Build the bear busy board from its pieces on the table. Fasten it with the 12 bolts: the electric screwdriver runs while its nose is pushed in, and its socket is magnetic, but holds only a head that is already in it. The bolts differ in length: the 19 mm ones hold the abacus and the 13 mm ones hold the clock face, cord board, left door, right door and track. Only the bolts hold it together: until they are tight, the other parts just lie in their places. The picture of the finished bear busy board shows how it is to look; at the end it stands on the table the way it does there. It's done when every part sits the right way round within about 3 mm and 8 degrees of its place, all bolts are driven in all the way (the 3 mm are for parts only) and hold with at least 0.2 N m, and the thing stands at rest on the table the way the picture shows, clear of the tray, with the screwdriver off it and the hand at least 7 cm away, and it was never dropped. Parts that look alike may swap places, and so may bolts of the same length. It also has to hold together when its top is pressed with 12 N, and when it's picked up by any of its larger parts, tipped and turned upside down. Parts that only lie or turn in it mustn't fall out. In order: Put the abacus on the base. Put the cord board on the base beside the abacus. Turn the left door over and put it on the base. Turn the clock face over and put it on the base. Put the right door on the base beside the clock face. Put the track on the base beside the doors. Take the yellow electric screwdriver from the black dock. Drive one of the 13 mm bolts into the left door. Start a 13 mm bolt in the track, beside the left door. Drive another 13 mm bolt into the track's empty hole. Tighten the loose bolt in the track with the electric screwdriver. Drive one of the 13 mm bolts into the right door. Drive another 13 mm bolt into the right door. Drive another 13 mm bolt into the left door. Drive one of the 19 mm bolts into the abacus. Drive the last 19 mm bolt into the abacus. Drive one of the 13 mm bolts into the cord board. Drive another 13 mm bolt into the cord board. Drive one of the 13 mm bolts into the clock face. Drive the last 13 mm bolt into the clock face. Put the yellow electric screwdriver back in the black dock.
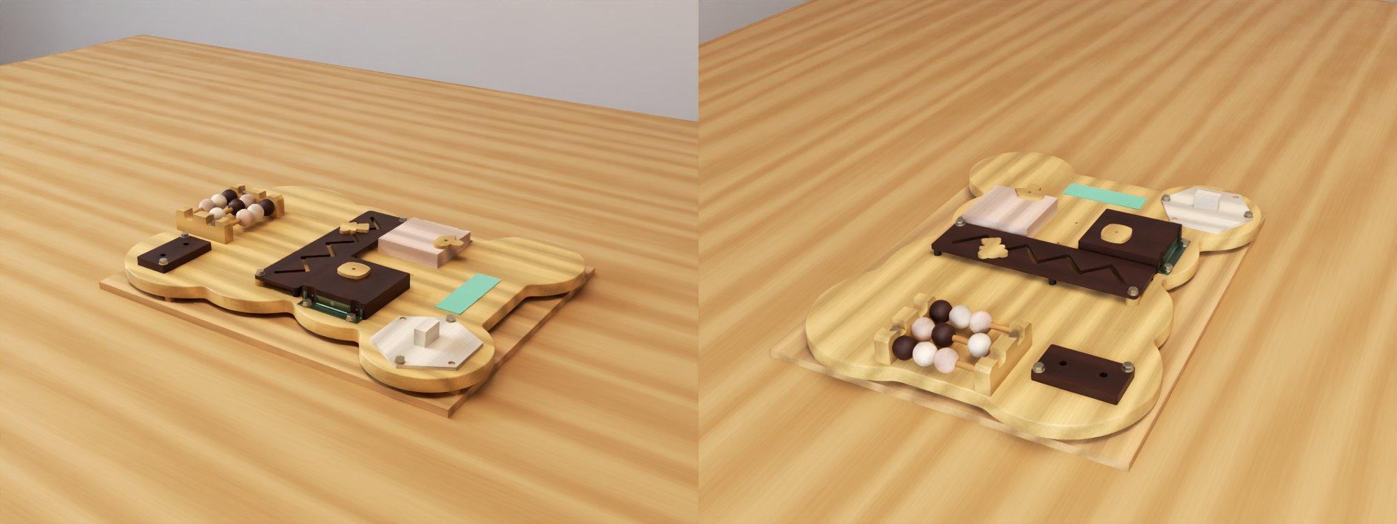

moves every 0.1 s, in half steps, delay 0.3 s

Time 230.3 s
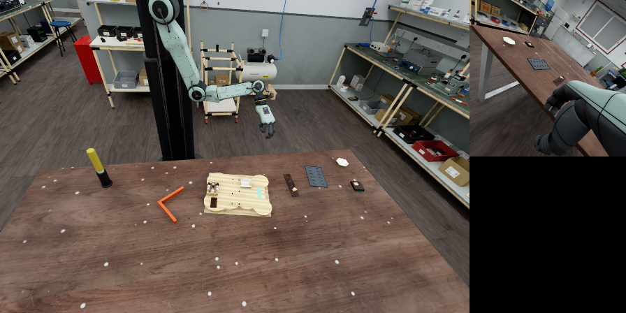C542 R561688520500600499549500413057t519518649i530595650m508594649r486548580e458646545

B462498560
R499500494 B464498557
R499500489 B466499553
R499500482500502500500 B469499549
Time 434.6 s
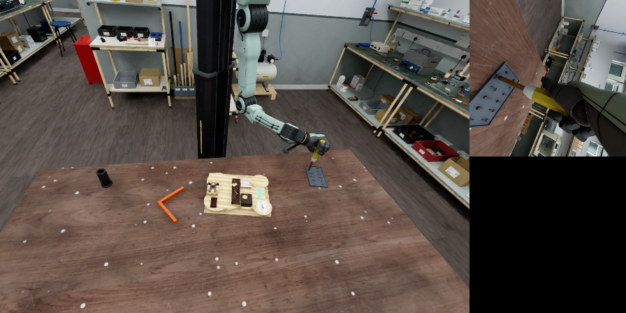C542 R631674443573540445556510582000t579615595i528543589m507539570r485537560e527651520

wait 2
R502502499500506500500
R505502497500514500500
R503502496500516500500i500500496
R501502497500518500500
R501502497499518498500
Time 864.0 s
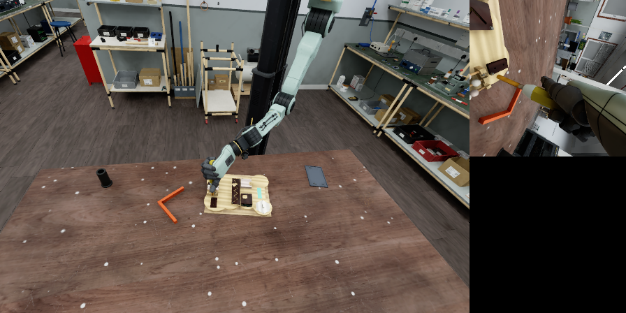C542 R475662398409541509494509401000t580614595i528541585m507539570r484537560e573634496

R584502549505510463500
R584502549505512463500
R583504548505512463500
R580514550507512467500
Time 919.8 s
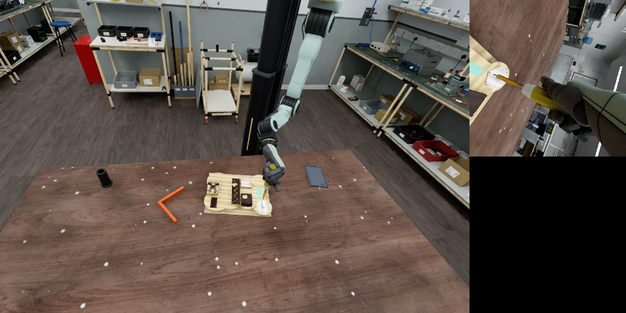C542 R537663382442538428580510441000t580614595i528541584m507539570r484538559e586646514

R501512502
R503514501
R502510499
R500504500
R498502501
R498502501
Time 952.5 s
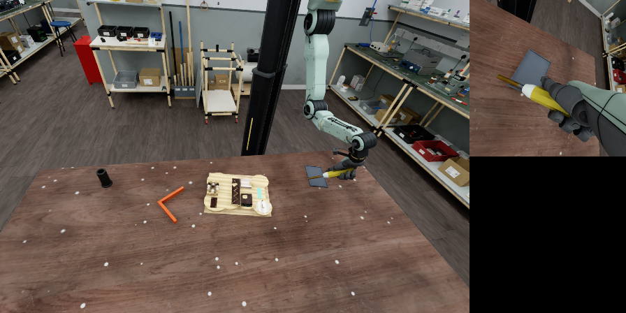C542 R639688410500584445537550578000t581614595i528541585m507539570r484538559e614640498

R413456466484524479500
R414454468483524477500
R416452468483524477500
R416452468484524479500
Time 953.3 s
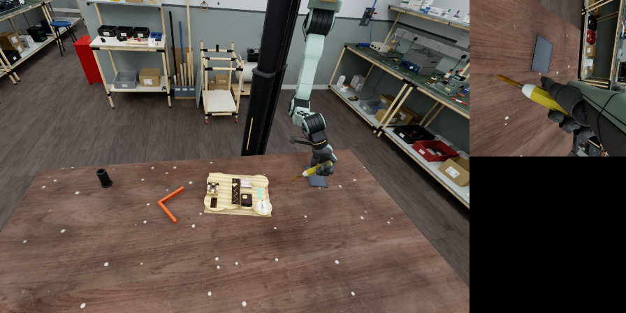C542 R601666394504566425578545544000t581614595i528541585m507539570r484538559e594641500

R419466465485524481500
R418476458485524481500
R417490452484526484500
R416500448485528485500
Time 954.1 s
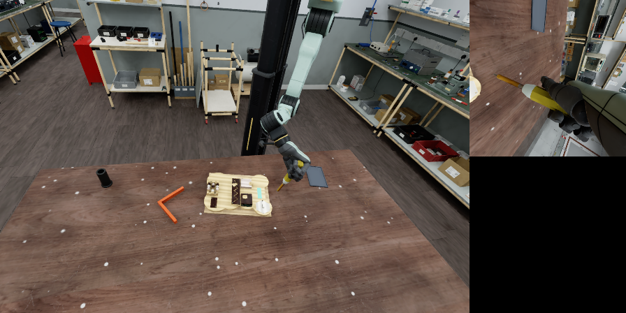C542 R562656374489546412597523500000t581614595i528541585m507539570r484538559e578636497

R442518466490520490500
R466526480495514496500
R488530491497506499500
R498528496
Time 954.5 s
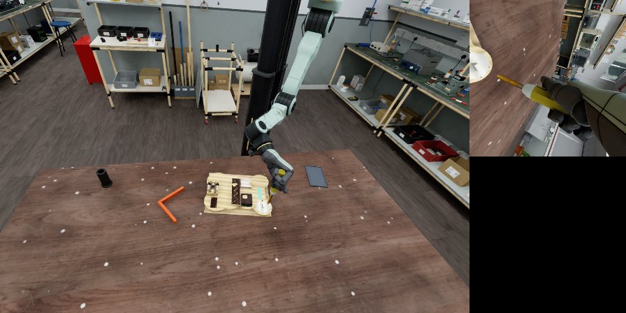C542 R544658365478540411598512481000t581614595i528541585m507539570r484538559e572632493

R503518501
hold
hold
R503498501502500499500
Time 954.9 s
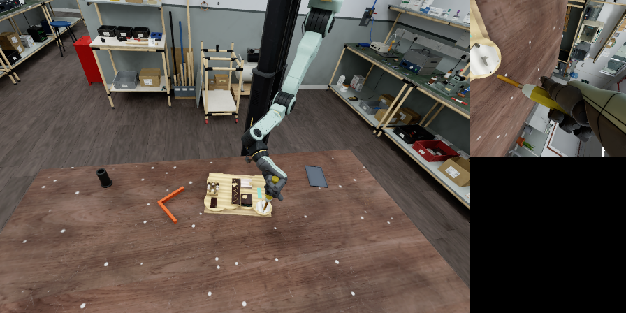C542 R542664363476538411597511478000t581614595i528541585m507539570r484538559e571631492

hold
R500498500
hold
R500498500502500499500
hold
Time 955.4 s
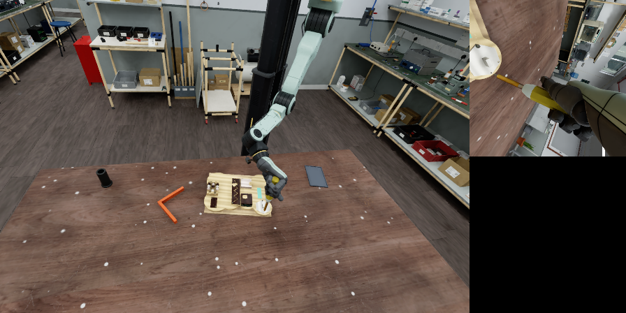C542 R543664363476538411597511478000t581614595i528541585m507539570r484538559e571631492

R501498502
hold
hold
hold
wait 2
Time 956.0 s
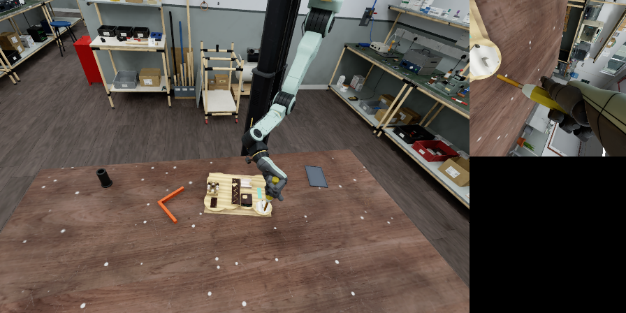C542 R543664363476539411597511478000t581614595i528541585m507539570r484538559e571631492

hold
R500500500
R502506499
R502510499
R502508499
R502504499
R500504500
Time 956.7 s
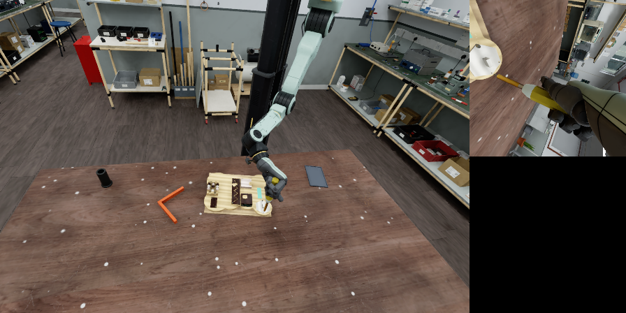C542 R543666363476539411597511478000t581614595i528541585m507539570r484538559e571631492

hold
R499502503
R497502504
R498502505
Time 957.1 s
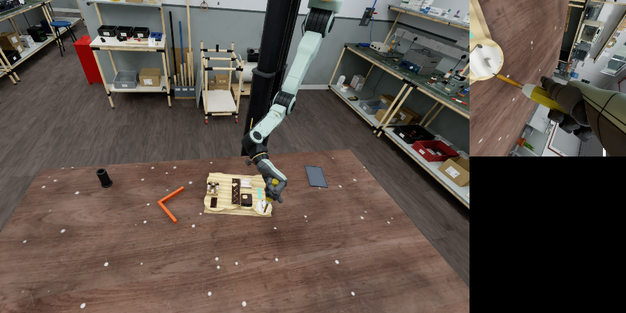C542 R543666363476539411597511478000t581614595i528541585m507539570r484538559e571630491

R498502505
hold
R499498503
R501498502
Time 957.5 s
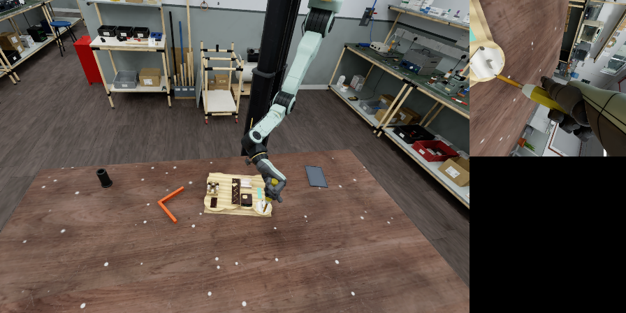C542 R542667363476539411597511478000t580614595i528541585m507539570r484538559e571631492

R502498499
hold
R502500499
hold
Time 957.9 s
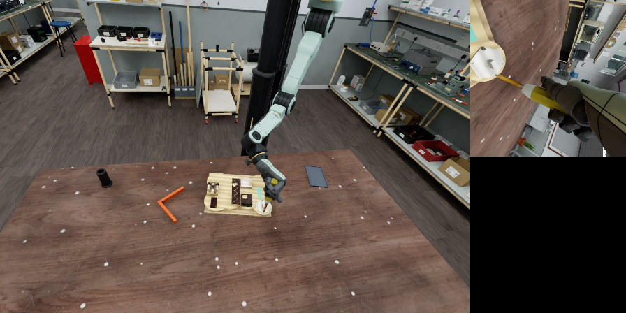C542 R542667363476539411597511478000t580614595i528541585m507539570r484538559e571631492

hold
hold
hold
hold
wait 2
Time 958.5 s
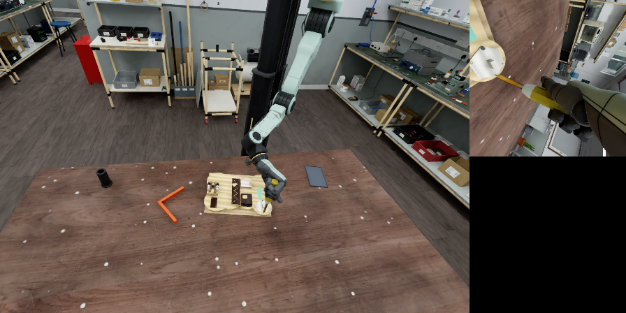C542 R543667363476539411597511478000t580614595i528541585m507539570r484538559e571631492

R501500502
R501504502
R500506500
R500504500
R499504498
R501506497
R501510497
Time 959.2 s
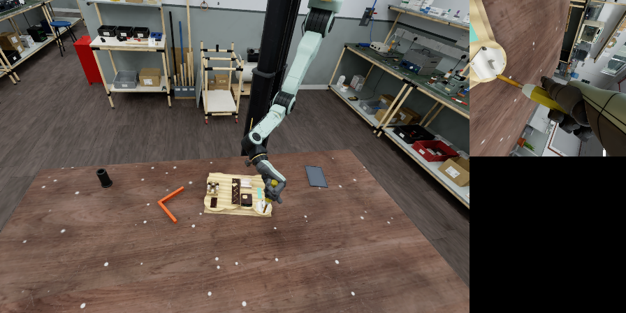C542 R543668363476539411597511478000t580614595i528541585m507539570r484538559e571631491

R501512497
R499510498
R499510498
hold
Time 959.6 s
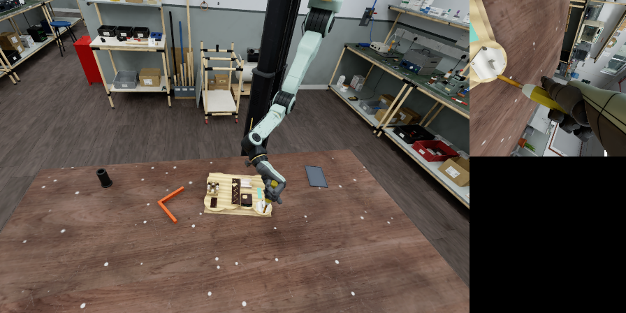C542 R543669363476540411597511479000t580614595i528541584m507539570r484538559e570630490

hold
hold
hold
hold
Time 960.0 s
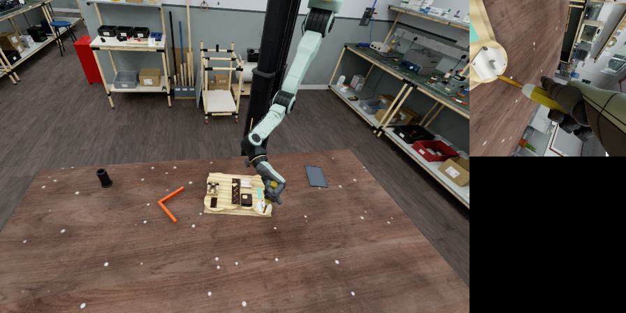C542 R542670362476540412597510479000t580614595i528541584m507539570r484538559e570629490

hold
hold
R501508502
hold
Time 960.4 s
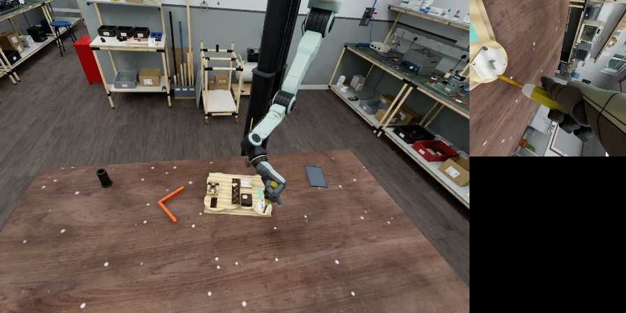C542 R542670362476540412597510479000t580614595i528541584m507539570r484538559e570629490

hold
R500508500
hold
R500508500
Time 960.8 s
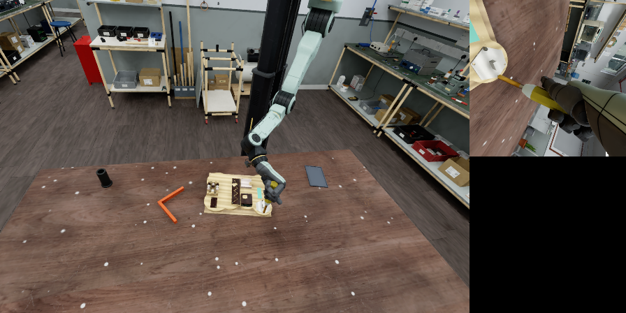C542 R542670362476540412597510479000t580614595i528541584m507539570r484538559e570629490

hold
hold
R500508500
hold
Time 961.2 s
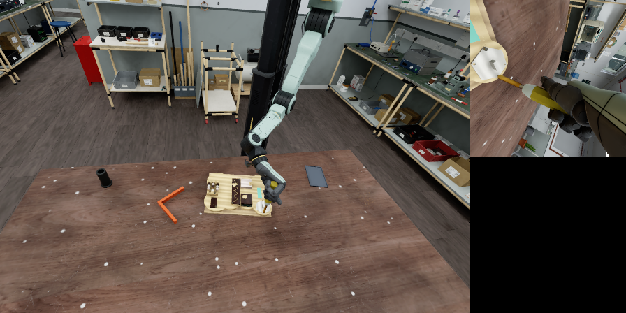C542 R542670362476540412597510479000t580614595i528541584m507539570r484538559e570629490

R500508500
hold
hold
R502508499
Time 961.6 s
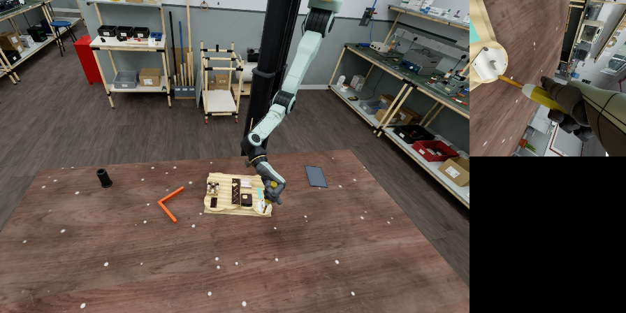C542 R542670362476540412597510479000t580614595i528541584m507539570r484538559e570629490

hold
R500508500
hold
hold
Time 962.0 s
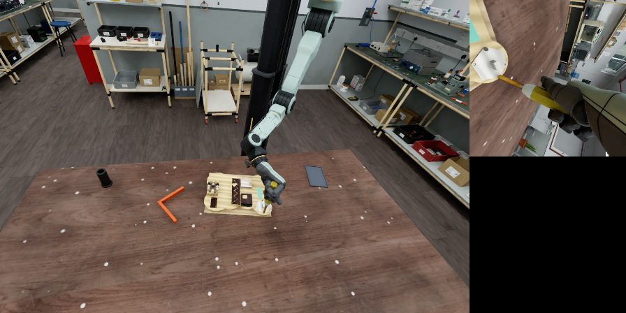C542 R542670362476540412597510479000t580614595i528541584m507539570r484538559e570629490

R500508500
hold
hold
R502508499
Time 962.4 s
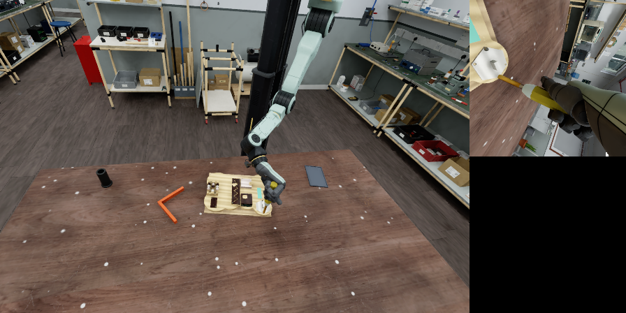C542 R542670362476540412597510479000t580614595i528541584m507539570r484538559e570629490

hold
R501508502
hold
R500510500
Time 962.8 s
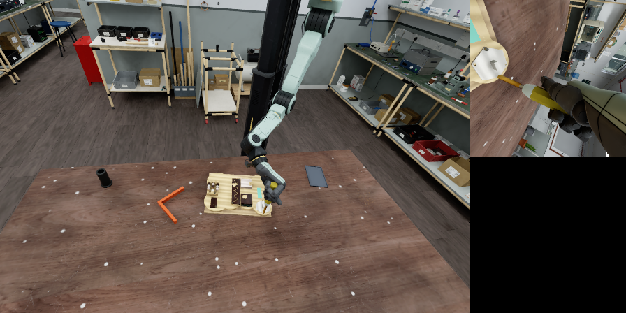C542 R542670362476540412597510479000t580614595i528541584m507539570r484538559e570629490

hold
hold
hold
hold
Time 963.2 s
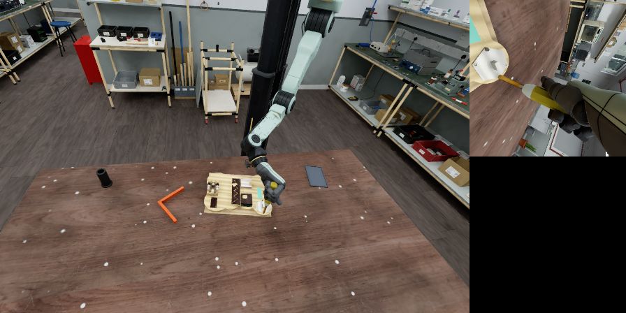C542 R542671362476540412597510479000t580614595i528541584m507539570r484538559e570629490

hold
hold
R501508502
hold
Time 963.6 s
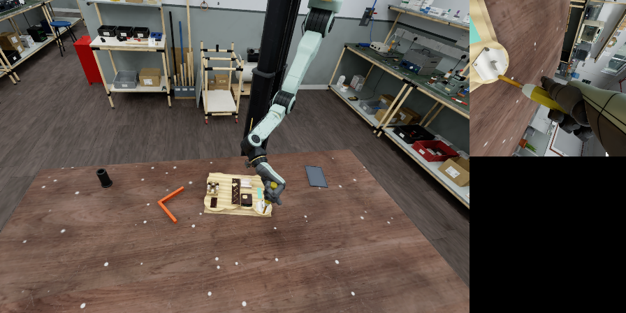C542 R542671362476540412597510479000t580614595i528541584m507539570r484538559e570629490

hold
hold
hold
hold
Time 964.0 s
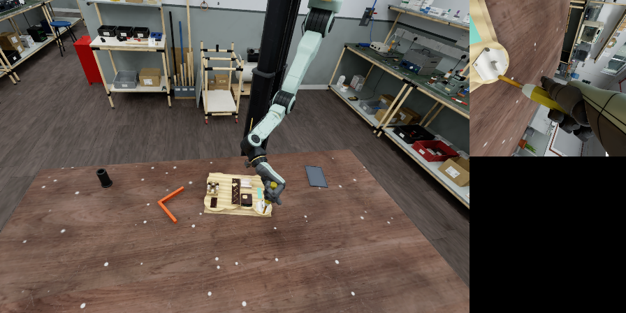C542 R542671362477540412597510479000t581614595i528541584m506538570r483538559e570629490

hold
hold
hold
hold
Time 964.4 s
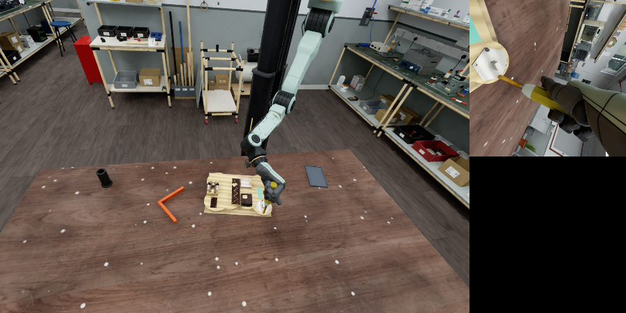C542 R542671362476540412597510479000t581614595i528541584m506538570r483538559e570629490

hold
hold
hold
hold
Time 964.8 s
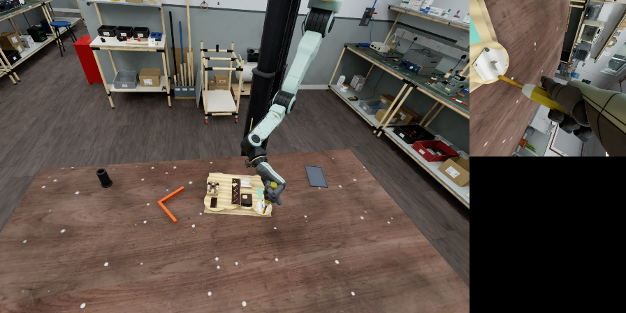C542 R542671362476540412597510479000t581614595i528541584m506538570r483538559e570629490

hold
R503502501496494500500
R505496502496490500500
R506496503498490501500
